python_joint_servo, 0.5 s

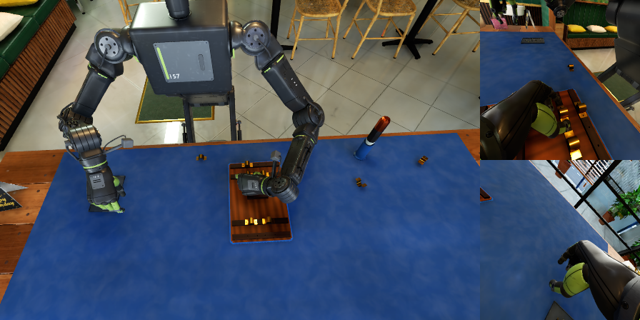R joints 29 42 -24 122 38 -90 30, 464 -220 132, 0 0 -100, 98 18 0, 23, tips 16 20 124, 15 74 126, 7 43 74, -10 40 66, -21 39 59. L joints 35 38 -42 83 99 -100 -43, 333 184 29, -64 1 -77, -1 100 2, 22, tips 15 -21 124, 15 -73 125, 6 -44 74, -10 -40 66, -21 -39 59. Torso joints 390. Base. Camera 769 155 824, -53 0 -85, 4 100 -2
right.servo_j([0.501, 0.733, -0.419, 2.137, 0.668, -1.564, 0.525])
right.gripper.move(0.023)
right.move_thumb(0.016, 0.020, 0.124)
right.move_index(0.015, 0.074, 0.126)
right.move_middle(0.007, 0.043, 0.074)
right.move_ring(-0.010, 0.040, 0.066)
right.move_little(-0.021, 0.039, 0.059)
left.servo_j([0.604, 0.668, -0.737, 1.456, 1.736, -1.753, -0.752])
left.gripper.move(0.022)
left.move_thumb(0.015, -0.021, 0.124)
left.move_index(0.015, -0.073, 0.125)
left.move_middle(0.006, -0.044, 0.074)
left.move_ring(-0.010, -0.040, 0.066)
left.move_little(-0.021, -0.039, 0.059)
torso.move(0.390)
base.move(0.000, 0.000, 0.000)

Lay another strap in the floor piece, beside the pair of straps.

right.move_index(0.015, 0.073, 0.126)
right.move_middle(0.007, 0.043, 0.075)
left.servo_j([0.640, 0.668, -0.724, 1.464, 1.758, -1.784, -0.716])
